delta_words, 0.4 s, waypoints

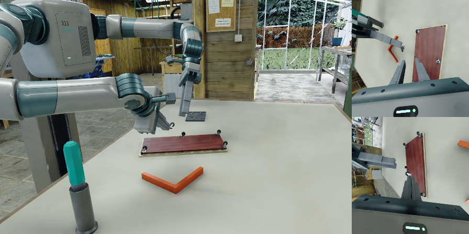R -49 278 778, 27 62 74, -18 78 -59, 0. L 16 255 859, -19 82 -54, -24 50 83, 34. Base. Camera 1156, -2 30 95, 100 5 0

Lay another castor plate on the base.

R right 26 down 7 away 36 tipaway 4 close 1 L left 2 down 4 near 4 B500500500
